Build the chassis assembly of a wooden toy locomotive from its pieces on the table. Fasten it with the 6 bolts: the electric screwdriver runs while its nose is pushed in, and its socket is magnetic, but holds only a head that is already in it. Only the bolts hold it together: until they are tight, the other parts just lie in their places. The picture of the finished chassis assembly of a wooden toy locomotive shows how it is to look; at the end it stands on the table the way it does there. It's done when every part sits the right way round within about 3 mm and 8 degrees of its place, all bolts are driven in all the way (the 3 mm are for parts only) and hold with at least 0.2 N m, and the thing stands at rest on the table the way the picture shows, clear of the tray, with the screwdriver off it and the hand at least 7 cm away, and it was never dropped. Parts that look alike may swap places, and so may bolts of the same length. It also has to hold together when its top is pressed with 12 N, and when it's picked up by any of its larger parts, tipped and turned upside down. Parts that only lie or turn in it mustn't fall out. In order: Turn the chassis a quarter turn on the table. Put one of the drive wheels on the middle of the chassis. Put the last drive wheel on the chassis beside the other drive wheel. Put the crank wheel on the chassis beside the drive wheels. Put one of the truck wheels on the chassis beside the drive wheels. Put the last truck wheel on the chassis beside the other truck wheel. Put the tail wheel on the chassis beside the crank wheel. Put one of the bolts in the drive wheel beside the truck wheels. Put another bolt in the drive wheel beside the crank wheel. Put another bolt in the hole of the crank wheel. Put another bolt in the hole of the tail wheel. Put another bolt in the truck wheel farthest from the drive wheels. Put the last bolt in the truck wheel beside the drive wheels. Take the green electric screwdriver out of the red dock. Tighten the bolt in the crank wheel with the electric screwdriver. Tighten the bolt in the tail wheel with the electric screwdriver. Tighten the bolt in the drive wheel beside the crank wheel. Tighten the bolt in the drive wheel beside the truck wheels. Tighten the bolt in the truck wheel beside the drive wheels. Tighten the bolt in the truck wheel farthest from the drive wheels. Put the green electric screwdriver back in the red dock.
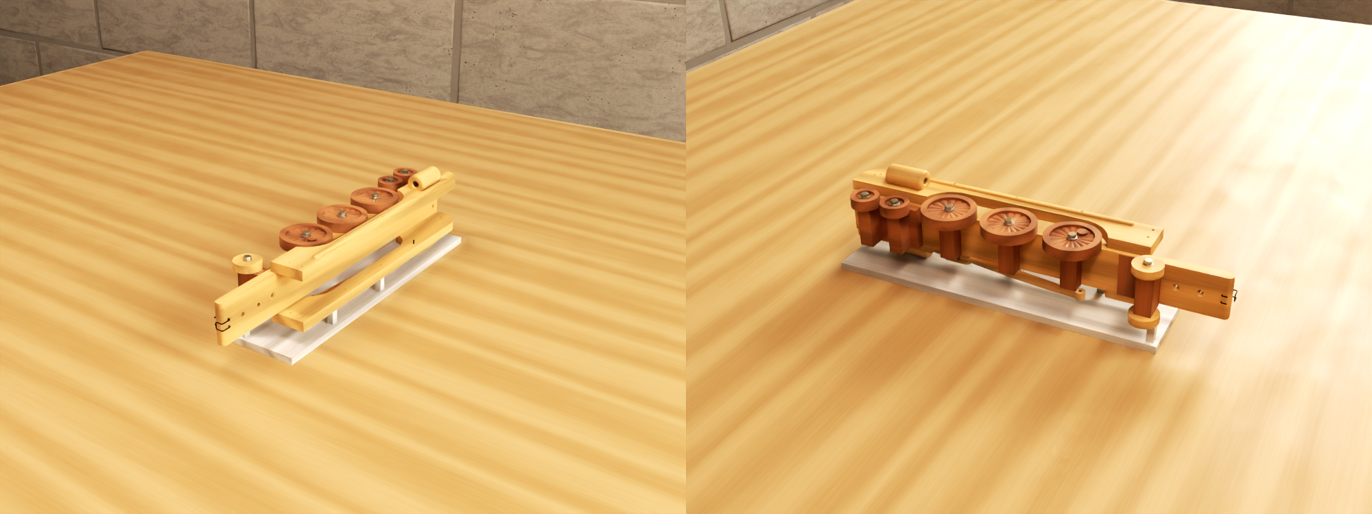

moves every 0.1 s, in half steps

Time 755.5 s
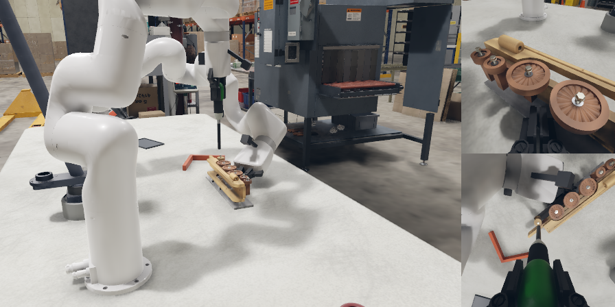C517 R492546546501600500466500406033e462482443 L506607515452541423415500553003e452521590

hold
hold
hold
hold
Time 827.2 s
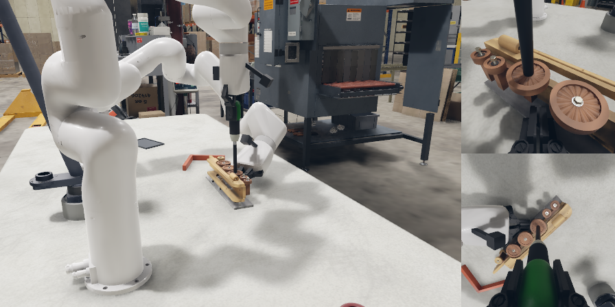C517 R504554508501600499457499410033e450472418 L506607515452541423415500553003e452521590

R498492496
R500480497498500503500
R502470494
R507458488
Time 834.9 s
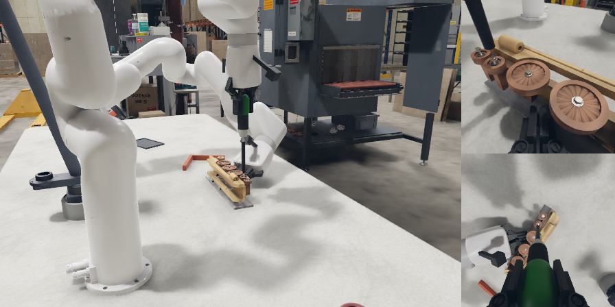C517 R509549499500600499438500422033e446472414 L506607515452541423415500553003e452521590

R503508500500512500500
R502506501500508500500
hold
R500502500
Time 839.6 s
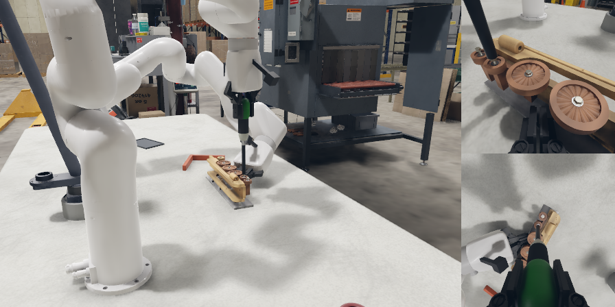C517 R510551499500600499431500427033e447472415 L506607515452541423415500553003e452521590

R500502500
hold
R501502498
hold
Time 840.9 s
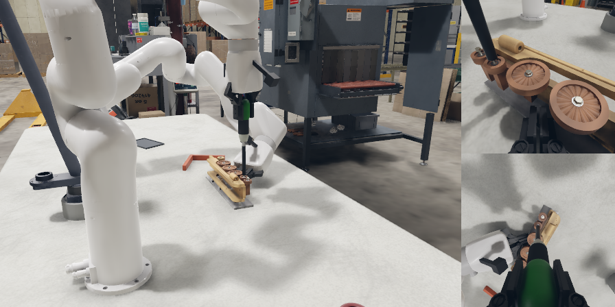C517 R510552499500600499431500427033e447472414 L506607515452541423415500553003e452521590

hold
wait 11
R500504500
R500506500
R500508500
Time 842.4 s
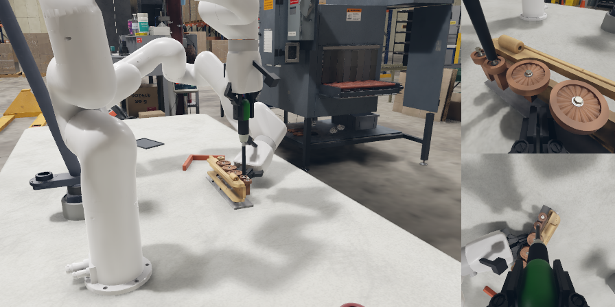C517 R510552499500600499431500427033e447472414 L506607515452541423415500553003e452521590

R500508500
R500508500
R500510500
hold
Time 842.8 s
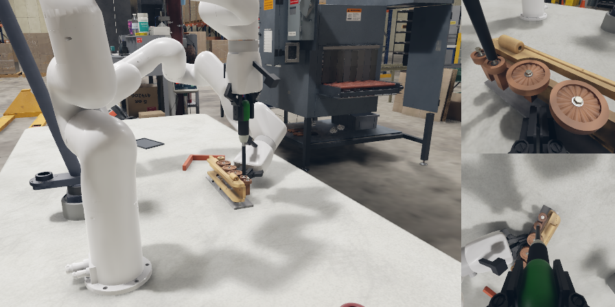C517 R510552499500600499431500427033e447472414 L506607515452541423415500553003e452521590

R498510499500500500500
hold
hold
R501510498
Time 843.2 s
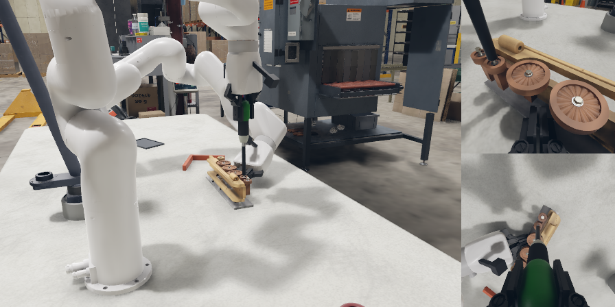C517 R510552499500600499431500427033e447472414 L506607515452541423415500553003e452521590

R501512498
hold
hold
R498510499
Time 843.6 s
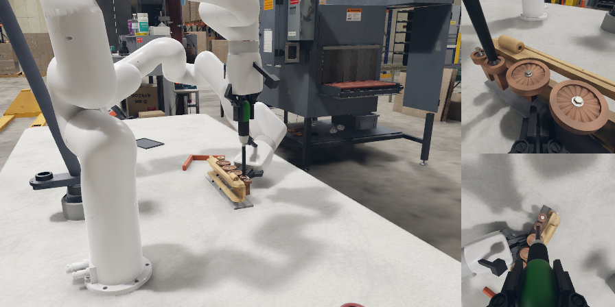C517 R510553499500600499431499427033e447472415 L506607515452541423415500553003e452521590

hold
R498512499
hold
R500510497500500503500
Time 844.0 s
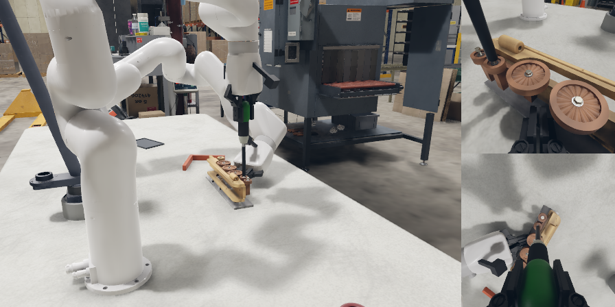C517 R510553499500600499431500427033e447472415 L506607515452541423415500553003e452521590

R500510497
R498512499
hold
hold
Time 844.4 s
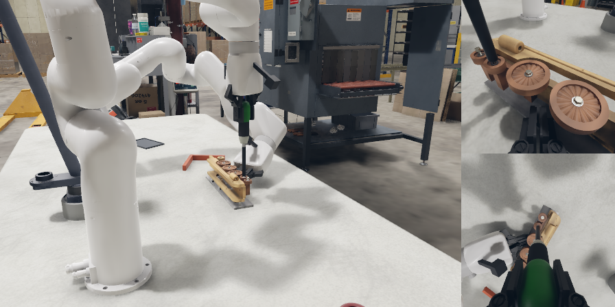C517 R510553499500600499431499427033e447472415 L506607515452541423415500553003e452521590

hold
R498512499500500500500
hold
hold
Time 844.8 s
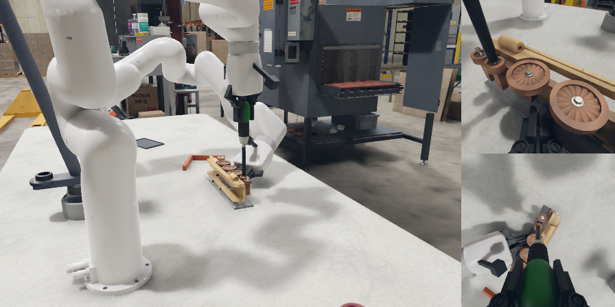C517 R510553499500600499431499427033e447472415 L506607515452541423415500553003e452521590

hold
hold
R498512499
hold
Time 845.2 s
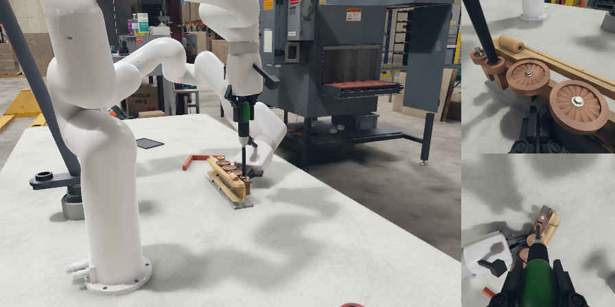C517 R510553499500600499431499427033e447472415 L506607515452541423415500553003e452521590

hold
hold
R500512497
hold
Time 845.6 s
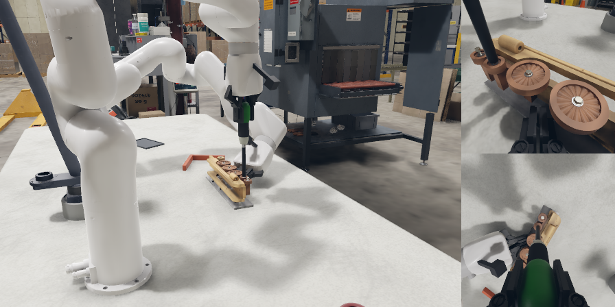C517 R510554499500600499431499427033e447472415 L506607515452541423415500553003e452521590

hold
hold
hold
hold
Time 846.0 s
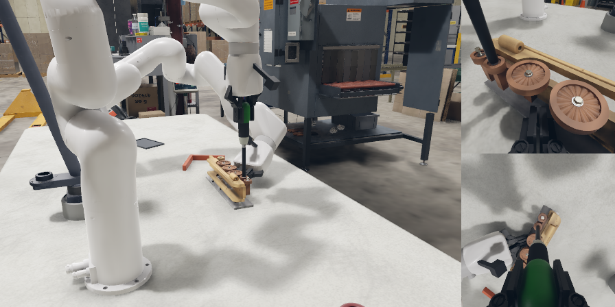C517 R510554499500600499431500427033e447472415 L506607515452541423415500553003e452521590

R498512499
hold
hold
hold
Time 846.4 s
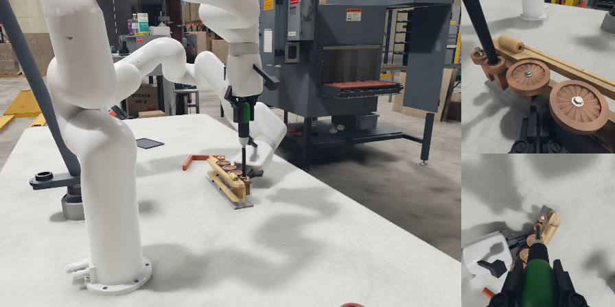C517 R510554499500600499431499427033e447472415 L506607515452541423415500553003e452521590

hold
hold
R500512497
hold
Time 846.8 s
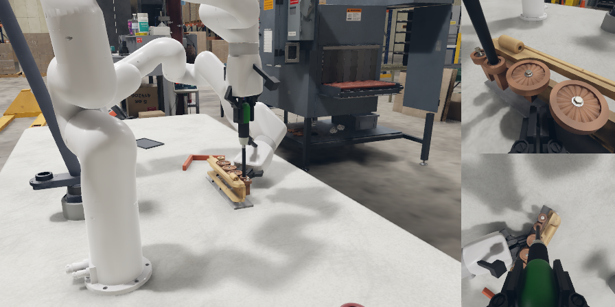C517 R510554499500600499431499427033e447472415 L506607515452541423415500553003e452521590

hold
hold
R497512498
hold
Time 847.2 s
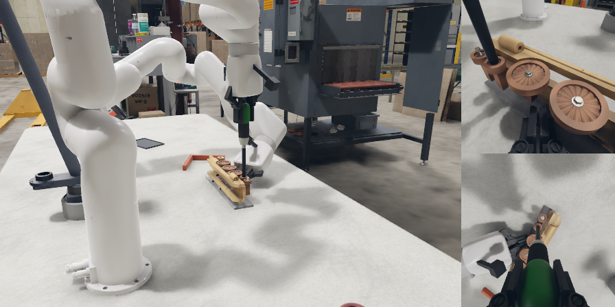C517 R510554498500600499432500427033e447472415 L506607515452541423415500553003e452521590

hold
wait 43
R498510499
R498508499
R498502499
